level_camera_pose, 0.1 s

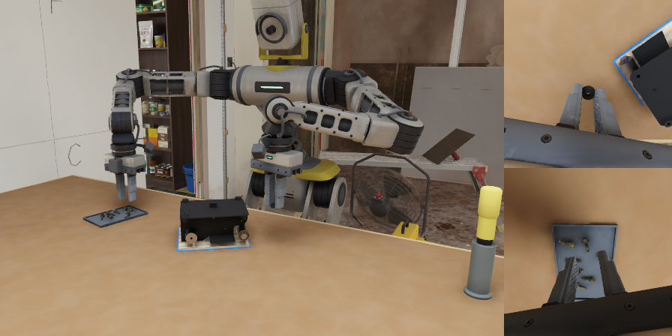R -355 364 1181, 0 100 -1, 88 -1 -47, 28. L 52 301 935, -2 100 2, -74 -3 67, 16. Base. Camera 418, 0 23 97, 100 0 0
R411591545500600499588499453028 L513575484498600502426497567016 B500500500

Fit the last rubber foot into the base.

R411595546500600500588500453028 L502574488497600502428496570012
